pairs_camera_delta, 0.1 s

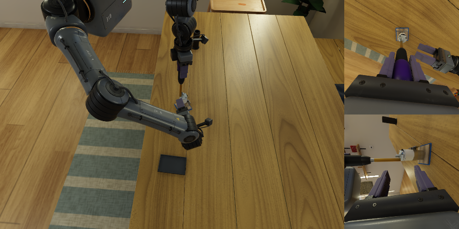R 43 -32 1014, -13 -59 80, 31 74 60, 60. L 41 -178 953, 0 58 82, 24 79 -56, 35. Base. Camera 918, 0 -58 -81

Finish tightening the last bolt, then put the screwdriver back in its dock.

R: position x=+0 y=+0 z=+0 rotation rx=+0.1 ry=+0.0 rz=+0.0 | L: position x=+0 y=-2 z=-3 rotation rx=-0.1 ry=+0.4 rz=+0.2 grip=-9 | base forward=+0 left=+0 turn_left=+0.0
